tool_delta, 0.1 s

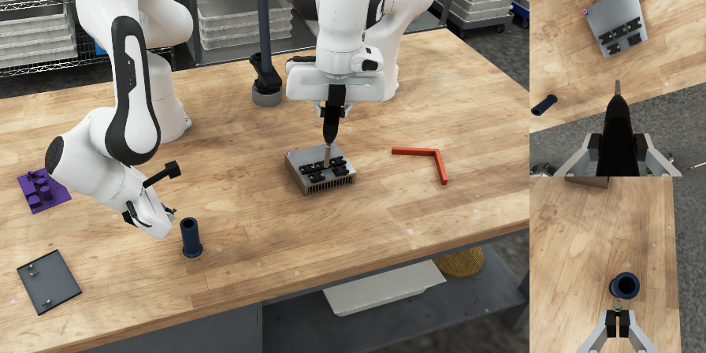R -213 791 737, 60 77 19, 44 -12 -89, 3. L 145 611 868, 0 100 -6, 100 0 -4, 34. Camera 917, 0 68 74, 100 0 0

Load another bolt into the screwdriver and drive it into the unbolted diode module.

R542506529498513503502 L499500504500500500466
